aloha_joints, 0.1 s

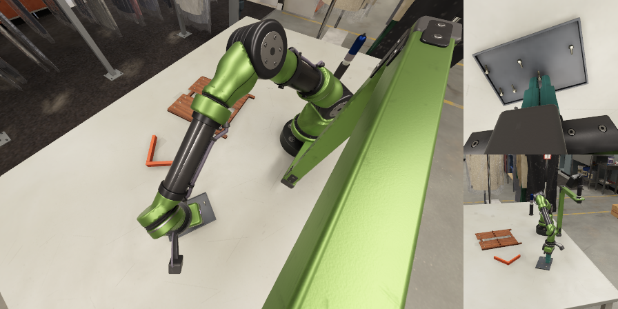R joints -53 52 34 80 -53 70 112, 145 484 25, 3 -3 -100, -59 -81 1, 6. Camera 19 448 528, 28 -38 -88, -80 -59 0
[-0.932, 0.909, 0.596, 1.394, -0.929, 1.216, 1.950, 0.06]

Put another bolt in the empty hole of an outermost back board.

[-0.864, 0.873, 0.639, 1.439, -0.904, 1.202, 1.845, 0.00]
